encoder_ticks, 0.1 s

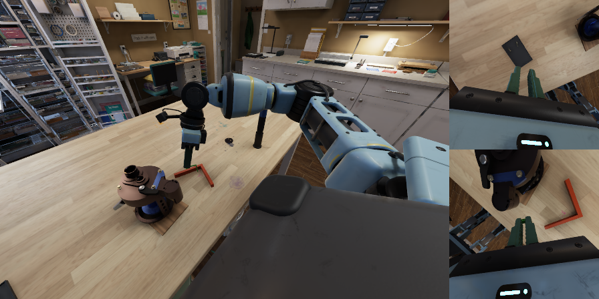R joints 122 59 -88 106 107 -80 -5, 491 -245 183, -2 34 -94, 78 -58 -23, 7. L joints 110 60 -55 110 89 -95 13, 522 297 274, 31 -21 -93, -57 -82 0, 17. Torso joints 372. Base. Head -50 40. Camera 182 -65 523, 49 -58 -65, -76 -65 0
3441,2719,1051,3260,3269,1135,1995,7,3295,2733,1422,3298,3061,965,2194,17,372,0,0,2048,1483,2505

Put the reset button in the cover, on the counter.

3462,2683,1059,3281,3281,1128,1865,0,3298,2732,1423,3297,3062,963,2194,17,371,0,0,2048,1485,2506
